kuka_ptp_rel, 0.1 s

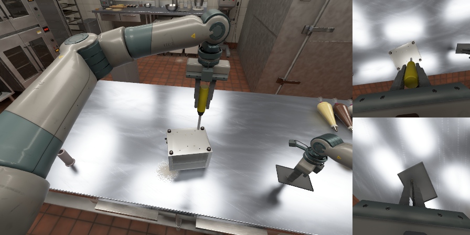R joints 51 63 -73 91 -108 74 -18, 547 -489 23, -2 -2 -100, 72 -69 0, 8. L joints 97 13 -82 90 -84 100 78, 598 -16 378, 0 0 -100, 0 -100 0, 32. Torso joints 770. Camera 138 10 740, 71 11 -69, 15 -99 0

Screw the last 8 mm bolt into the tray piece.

R: PTP_REL {A1 -0.08, A2 -0.09, A3 -0.03, A4 -0.15, A5 -0.05, A6 -0.12, A7 -0.04}
R: GRIP(9.2)
L: GRIP(22.5)
